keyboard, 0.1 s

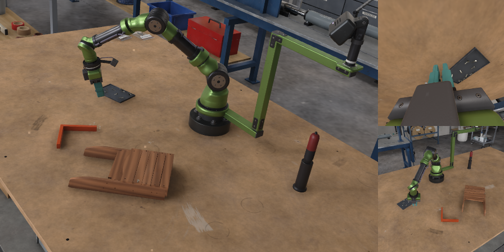R -266 888 1706, 22 97 13, -23 -8 97, 11. Camera 1696, 6 51 86, 99 -11 0

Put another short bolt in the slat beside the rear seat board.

> d4 f2 w11 k1 q4
